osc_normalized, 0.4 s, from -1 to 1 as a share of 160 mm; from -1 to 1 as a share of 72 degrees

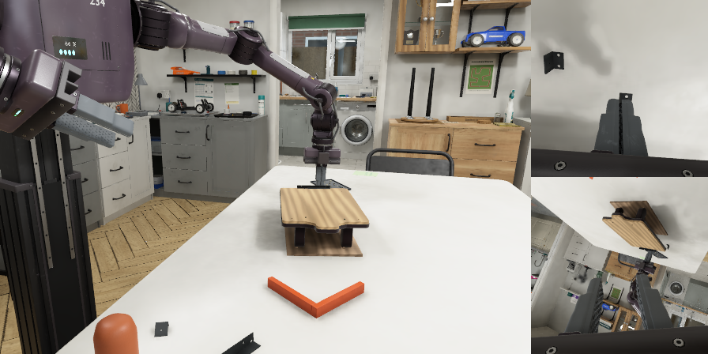R 440 -179 330, 21 86 -46, -91 0 -42, 32. L 388 616 66, 0 -4 -100, 85 53 -2, 1. Base. Camera 859 -492 395, -51 83 -25, 85 52 1

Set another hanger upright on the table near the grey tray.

[0.000, 0.000, 0.000, 0.000, 0.000, 0.000, 0.43, -0.002, 0.046, -0.080, 0.020, 0.003, -0.012, 1.00, 0.000, 0.000, 0.000]
